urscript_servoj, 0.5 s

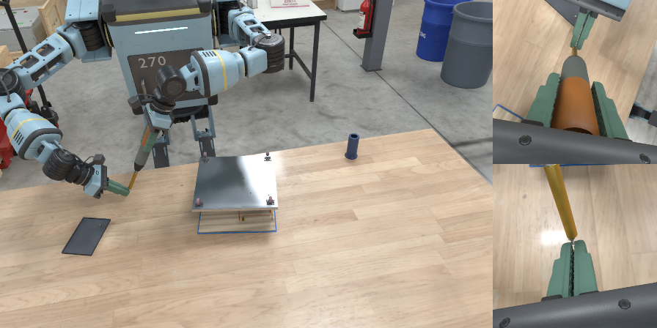R joints 90 49 -105 86 -45 47 -88, 473 -185 110, -6 71 -70, 100 9 1, 2. L joints 104 15 -91 92 -87 60 -2, 465 -86 271, 5 -49 -87, -98 -18 4, 34. Torso joints 487. Base. Camera 1445 56 927, -77 12 -62, 18 98 -4
servoj([1.5716, 0.8589, -1.8396, 1.4957, -0.7871, 0.8184, -1.5382]) # right
rq_move(251) # right
servoj([1.8106, 0.2603, -1.5909, 1.6135, -1.5269, 1.0395, -0.0431]) # left
rq_move(177) # left
set_torso([0.487])
set_base([0.000, 0.000, 0.0000])

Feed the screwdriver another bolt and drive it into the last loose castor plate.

rq_move(254) # right
servoj([1.8073, 0.2546, -1.5911, 1.6081, -1.5294, 1.0358, -0.0432]) # left
rq_move(253) # left
